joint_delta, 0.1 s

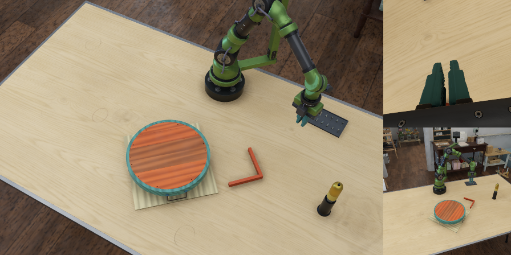R joints -54 19 -29 108 -7 66 63, 337 184 131, 0 -1 -100, 87 49 0, 11. Camera 1132 -463 1468, -54 15 -83, 28 96 -1

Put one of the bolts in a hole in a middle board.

R495524568450484515542500
